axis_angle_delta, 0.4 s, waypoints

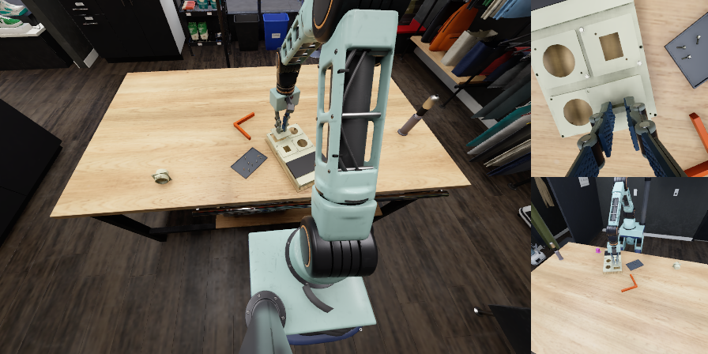R 557 5 861, 0 -1 -100, -35 94 -1, 17. Base. Camera -13 129 1428, 50 -5 -87, -9 -100 0

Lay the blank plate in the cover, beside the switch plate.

position: 0.1 0.7 -1.6; rotation: 0.96 -0.21 -0.17 0.3; gripper: 1.3
base: 0.0 0.0 0.0
